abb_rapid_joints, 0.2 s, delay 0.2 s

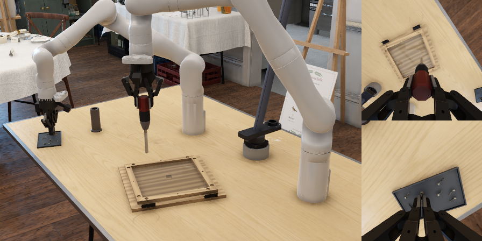R joints -48 61 -39 71 38 61 143, 575 -626 39, 0 1 -100, 68 73 1, 2. L joints 48 33 8 61 -4 86 -89, 454 -44 306, 0 1 -100, 75 -66 -1, 32. Camera 1166 1222 821, -52 -77 -37, -83 56 -2
T_ROB_R: MoveAbsJ [-48.1,60.6,-38.9,71.0,38.3,61.1,142.6], vmax, fine, tool0;
T_ROB_R: g_MoveTo 2.2;
T_ROB_L: MoveAbsJ [47.8,33.3,8.2,61.0,-4.0,86.3,-89.1], vmax, fine, tool0;
T_ROB_L: g_MoveTo 32.1;

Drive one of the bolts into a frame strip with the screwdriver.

T_ROB_R: MoveAbsJ [-50.1,58.3,-43.5,73.1,28.8,66.2,139.3], vmax, fine, tool0;
T_ROB_R: g_MoveTo 1.1;
T_ROB_L: MoveAbsJ [47.8,33.3,8.2,60.9,-3.9,86.4,-89.1], vmax, fine, tool0;
T_ROB_L: g_MoveTo 22.3;
